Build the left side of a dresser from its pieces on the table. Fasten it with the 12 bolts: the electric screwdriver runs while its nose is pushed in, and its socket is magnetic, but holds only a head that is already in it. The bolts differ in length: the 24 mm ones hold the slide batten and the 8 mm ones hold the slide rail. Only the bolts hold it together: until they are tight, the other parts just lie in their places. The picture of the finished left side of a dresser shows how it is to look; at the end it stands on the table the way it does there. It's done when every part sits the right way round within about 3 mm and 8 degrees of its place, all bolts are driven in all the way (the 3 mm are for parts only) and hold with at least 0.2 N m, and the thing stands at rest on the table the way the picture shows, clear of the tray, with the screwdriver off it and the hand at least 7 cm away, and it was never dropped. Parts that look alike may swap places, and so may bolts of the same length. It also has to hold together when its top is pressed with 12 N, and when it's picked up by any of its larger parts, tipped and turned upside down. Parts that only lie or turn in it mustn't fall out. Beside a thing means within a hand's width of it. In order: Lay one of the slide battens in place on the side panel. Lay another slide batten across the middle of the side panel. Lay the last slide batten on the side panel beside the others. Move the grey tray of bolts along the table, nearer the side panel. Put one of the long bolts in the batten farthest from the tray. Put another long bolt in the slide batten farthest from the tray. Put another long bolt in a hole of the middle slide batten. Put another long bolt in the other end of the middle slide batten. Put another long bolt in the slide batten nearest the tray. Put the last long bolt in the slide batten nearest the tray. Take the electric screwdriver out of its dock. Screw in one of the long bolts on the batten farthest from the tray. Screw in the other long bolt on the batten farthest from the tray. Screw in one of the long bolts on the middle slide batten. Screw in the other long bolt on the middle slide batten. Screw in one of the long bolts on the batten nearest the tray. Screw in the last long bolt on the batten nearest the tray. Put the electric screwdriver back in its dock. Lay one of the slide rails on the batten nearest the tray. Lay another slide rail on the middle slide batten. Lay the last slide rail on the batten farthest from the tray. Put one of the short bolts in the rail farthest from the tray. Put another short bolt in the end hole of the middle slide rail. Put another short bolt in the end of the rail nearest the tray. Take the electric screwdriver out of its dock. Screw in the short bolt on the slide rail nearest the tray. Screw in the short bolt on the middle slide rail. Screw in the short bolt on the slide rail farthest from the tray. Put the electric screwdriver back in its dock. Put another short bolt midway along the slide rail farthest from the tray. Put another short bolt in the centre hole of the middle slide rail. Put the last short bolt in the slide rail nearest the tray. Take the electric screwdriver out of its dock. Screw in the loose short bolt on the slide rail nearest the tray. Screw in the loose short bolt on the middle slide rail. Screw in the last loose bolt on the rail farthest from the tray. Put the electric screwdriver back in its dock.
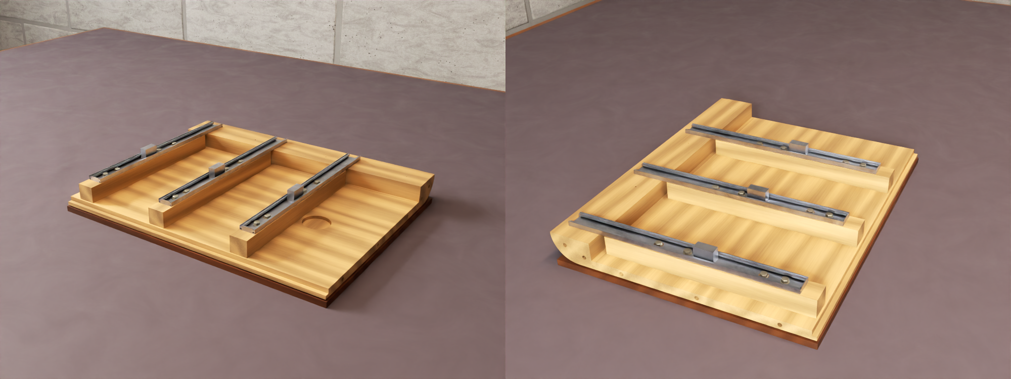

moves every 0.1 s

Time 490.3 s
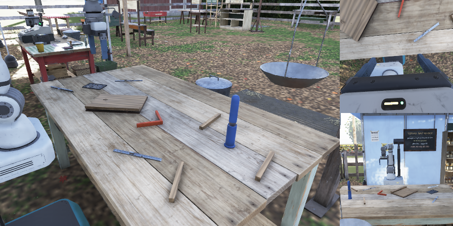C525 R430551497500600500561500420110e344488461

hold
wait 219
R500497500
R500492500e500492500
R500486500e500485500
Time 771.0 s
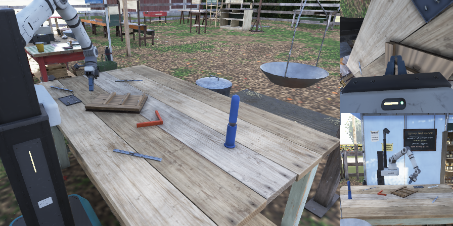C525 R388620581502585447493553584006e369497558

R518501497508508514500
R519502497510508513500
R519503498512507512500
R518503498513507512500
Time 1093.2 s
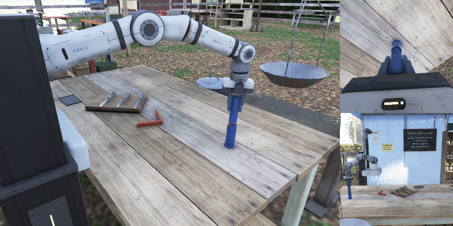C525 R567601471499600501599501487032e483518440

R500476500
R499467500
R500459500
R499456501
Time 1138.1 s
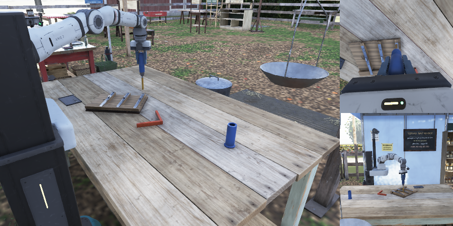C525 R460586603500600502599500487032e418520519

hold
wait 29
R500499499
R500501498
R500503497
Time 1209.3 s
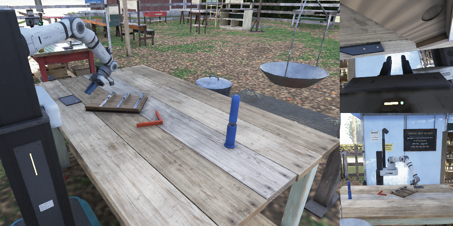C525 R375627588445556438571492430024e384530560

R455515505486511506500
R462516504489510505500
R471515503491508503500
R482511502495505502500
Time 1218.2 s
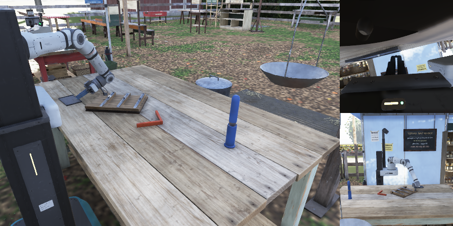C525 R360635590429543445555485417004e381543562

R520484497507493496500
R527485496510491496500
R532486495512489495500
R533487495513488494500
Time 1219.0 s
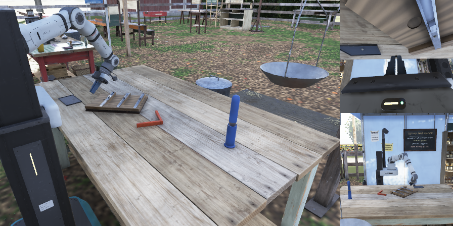C525 R387625587455572448577502436004e386519557

R534495496513488493500
R534496496513488494500
R534496496513489494500
R534498497513489493500
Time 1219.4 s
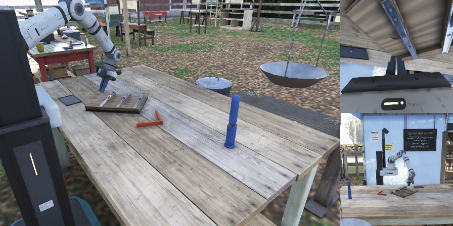C525 R402623585470585457587506451004e389509552

R534499498513489493500
R534500498513488494500
R533501497513488494500
R533502497513489494500
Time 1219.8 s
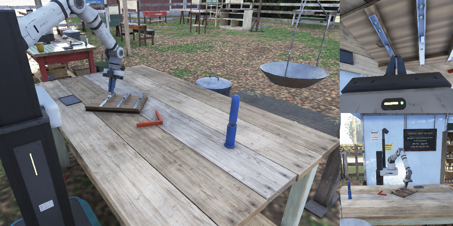C525 R416624584484594471594506468004e392502547

R533503497513489494500
R533504498512489494500
R530505498512490494500
R525506499510492495500
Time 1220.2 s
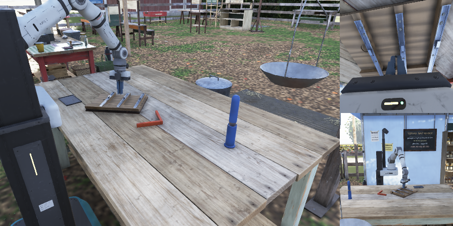C525 R430626583496599487599502484004e397497541

R518507499507494496500
R510506500504497498500
R503504500
R500502500
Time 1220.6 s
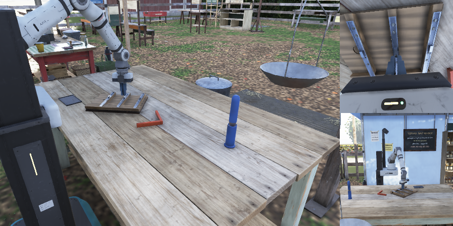C525 R433628583499600492599500488004e399498540

R500501500
hold
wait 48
R500500499500499500500
R500501499
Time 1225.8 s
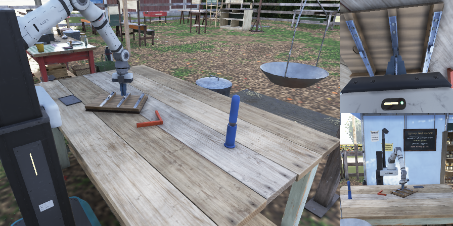C525 R433628583499600491599500488004e400498540

R500503498499500500500
R499504497
R499504497499500500500
R499504497499500500500
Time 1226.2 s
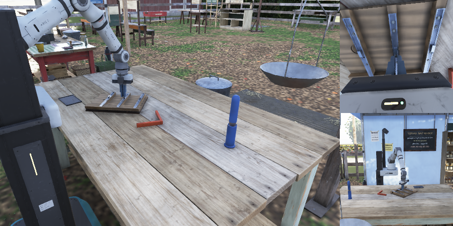C525 R433630582498599490599500488004e400499540

R500505497498500500500
R500505498
R499504499
R499503499
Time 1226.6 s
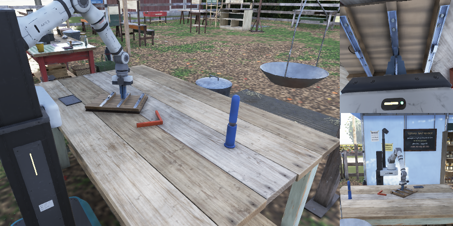C525 R433632581499599489599500488004e400500541

R500502499
R500502500
R500502500
R500502500
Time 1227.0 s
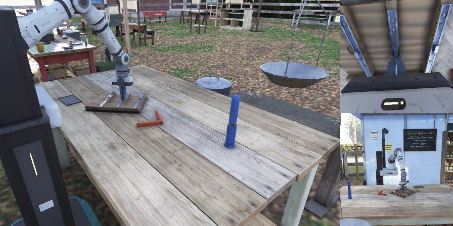C525 R433633581499599489599500488004e400501541

R500502500
R500502500
hold
hold
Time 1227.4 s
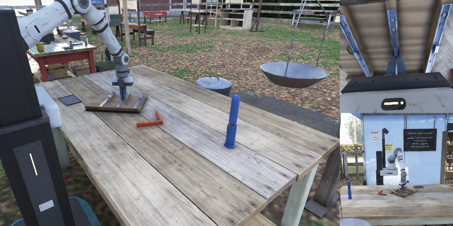C525 R433633581499599489599500488004e400501541

hold
hold
hold
hold
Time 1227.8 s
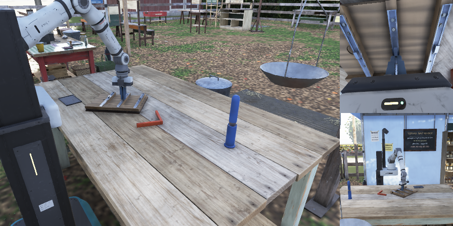C525 R433633581499599489599500488004e400501541

hold
R500500500
hold
hold
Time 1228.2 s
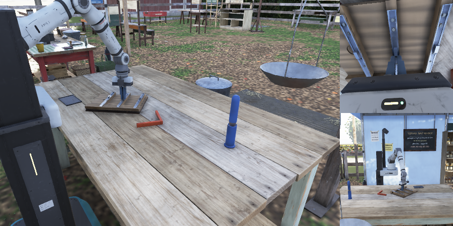C525 R433633581499599489599500488004e400501541

R500500500500500500514
R500500500500500500508
hold
hold
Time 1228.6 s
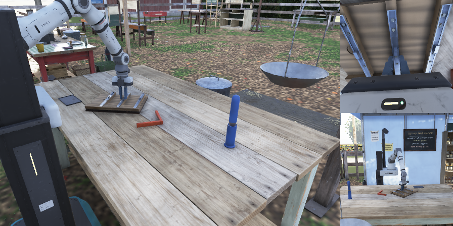C525 R433633581499599489599500488016e400501541

hold
hold
hold
hold
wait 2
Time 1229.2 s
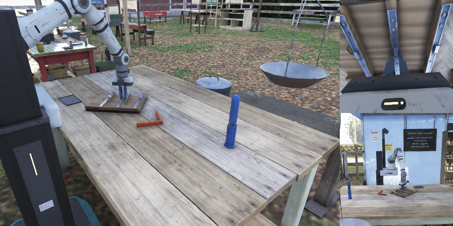C525 R433633581498599489599500488012e400501541

hold
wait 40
R500498500
R500496500
R498491500499500500500
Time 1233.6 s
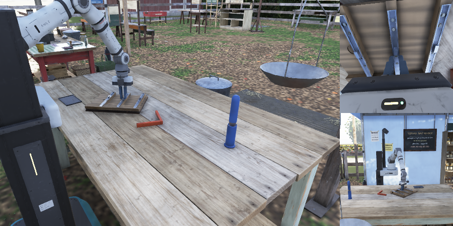C525 R433632581499599489599500488012e400501541

R494487501498502501512
R485486503495504502500
R476488505492506503500
R468490507489509504500
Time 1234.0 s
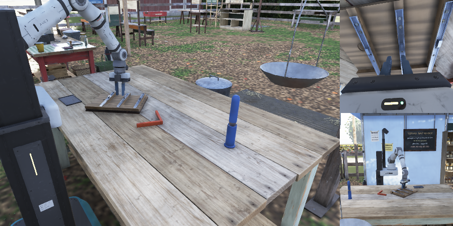C525 R427627582495598482598502483024e396498542

R463492507487511505500
R461494507486511506500
R460494508486511506500
R461495508486511506500
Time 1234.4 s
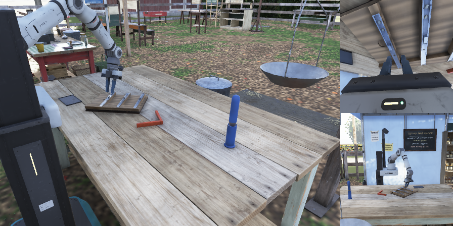C525 R413624585485593466595504468024e390503549

R461498508486512506500
R461500509486512506500
R460501510486511506500
R459502509486511506500
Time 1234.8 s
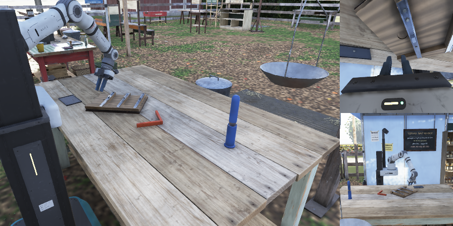C525 R393623589469581450587502450024e385513555

R459504508486512506500
R460506508486512506500
R461508509486512506500
R460509509487512506500
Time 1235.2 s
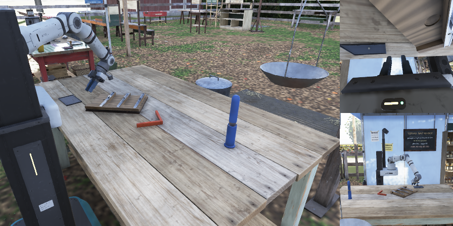C525 R376625593453566441576496436024e380526561

R460510508487512506500
R460511508487511506500
R462513510486511506500
R467514509488510506500
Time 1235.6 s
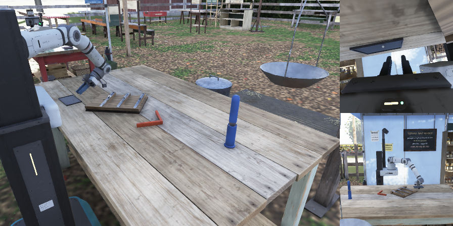C525 R359630597439549438565488425024e375542564

R474513507491508505500
R483510504495505503500
R492507502497503501500
R498504501
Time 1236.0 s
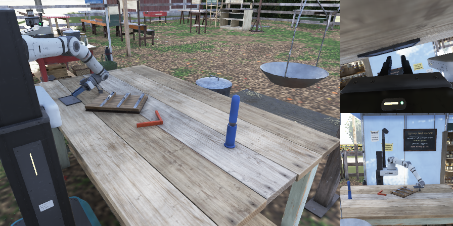C525 R351634599432541439560484422024e372553564

R500501501
hold
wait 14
R500500500500500500487
hold
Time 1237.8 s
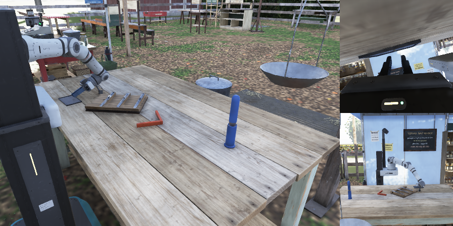C525 R351635599431540439559483421024e372554564

hold
hold
hold
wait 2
R500502499
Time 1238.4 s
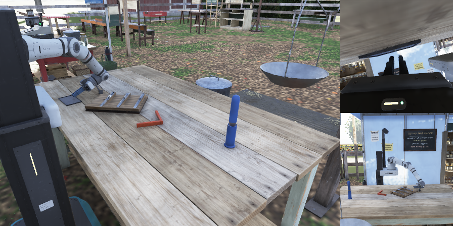C525 R351635599431540439559483421011e372554564

R500505499
R499507500
R499507500
R500506500
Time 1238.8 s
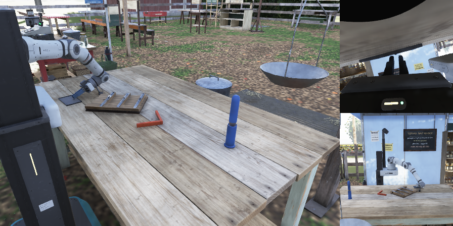C525 R350638599431540439559483421011e372557564

R500505500
R500504500
hold
hold
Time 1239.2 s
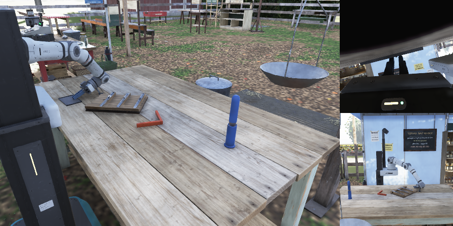C525 R350639599431540439560483421011e372559564

hold
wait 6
R500501500500500500497
hold
R500501500500500500497
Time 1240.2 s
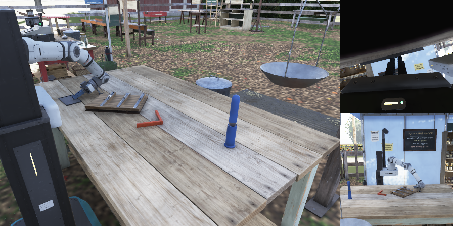C525 R350639599431540439560483421007e372559564

R500501499500500500497
hold
hold
hold
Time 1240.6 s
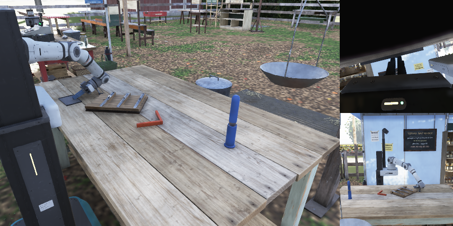C525 R350639599431540439560484421005e372559564

hold
R500500500500500499504
hold
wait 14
R500499500500500500490
